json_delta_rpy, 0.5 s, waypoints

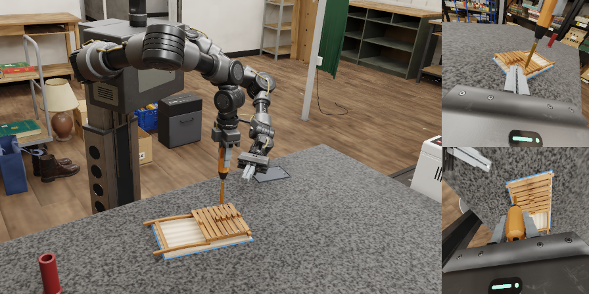R 509 -144 213, -2 -3 -100, 78 -62 0, 31. L 537 -29 102, 17 -97 -16, -99 -17 0, 2. Base. Camera 1051 -1158 829, -43 79 -44, 86 50 5

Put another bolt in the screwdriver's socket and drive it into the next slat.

{"right": {"position": {"x": -10.3, "y": 1.7, "z": -1.8}, "rotation": {"roll": -0.2, "pitch": -0.1, "yaw": -0.3}, "grip": 0.00}, "left": {"position": {"x": -0.3, "y": 0.0, "z": 0.1}, "grip": 0.04}}
